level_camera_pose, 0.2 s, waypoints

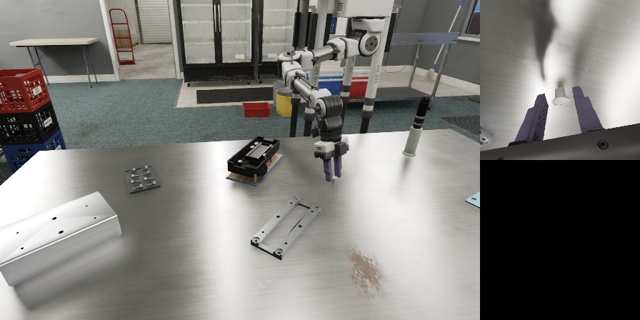R 301 490 805, 15 97 -20, 82 0 57, 34. Base. Camera 520, 0 47 88, 100 1 0
R575622451515597480582500557034 B500500500

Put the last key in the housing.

R576622450502600496581500559034
